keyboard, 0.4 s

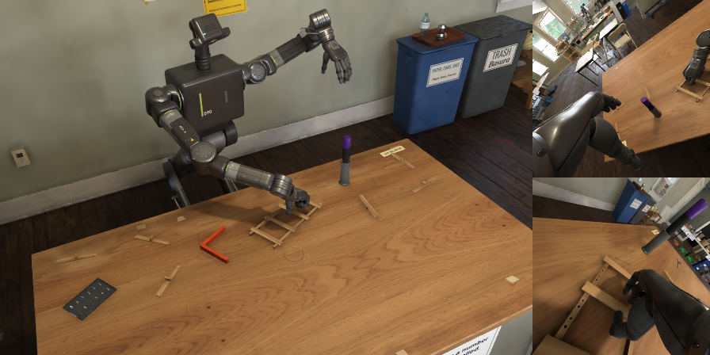R 58 1221 1423, 0 100 0, 63 0 78, 20, tips 17 22 106, 17 71 108, 6 44 75, -10 40 66, -22 39 59. L 230 812 1768, 0 100 0, -56 0 83, 96, tips 15 12 123, 21 -106 124, 4 -106 125, -13 -107 122, -28 -104 102. Base. Camera 2001, -3 59 80, 100 5 0

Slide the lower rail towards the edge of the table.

R> a2 f14 s2
